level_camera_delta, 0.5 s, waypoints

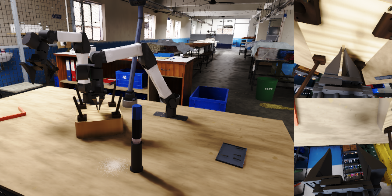R -544 247 1023, -3 83 -56, 100 -1 -6, 74. L -238 358 958, 3 98 -17, 97 2 25, 7. Camera 1220, 0 30 95, 100 -2 0

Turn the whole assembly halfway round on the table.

R500500500500500500500 L498500499499534501493
